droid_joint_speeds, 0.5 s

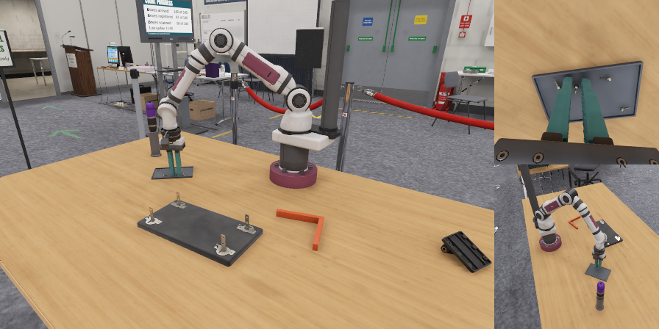R joints 52 48 96 -19 42 92, 250 -350 776, -7 -4 -100, 52 -85 0, 12. Camera 907 504 1232, -73 -57 -38, -62 79 0

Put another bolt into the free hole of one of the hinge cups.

[-0.01, -0.01, -0.01, -0.01, 0.03, 0.00, 1.00]
